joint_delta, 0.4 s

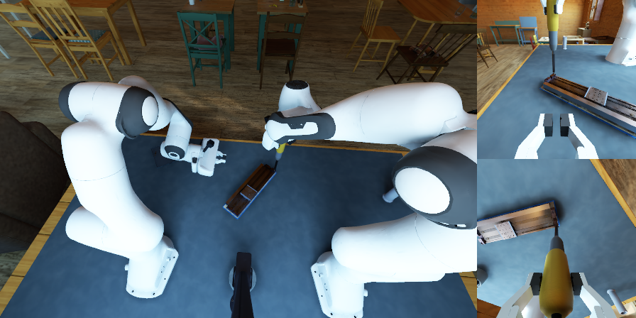R joints -4 -3 33 136 2 47 -15, 491 -123 244, 0 0 -100, 67 -74 0, 34. L joints 3 26 3 139 92 79 16, 477 132 119, 0 -99 -15, -100 0 0, 9. Camera -87 7 904, 58 5 -81, 9 -100 0

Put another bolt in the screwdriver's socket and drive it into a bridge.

R500505501501496495504466 L500500500500500500500501
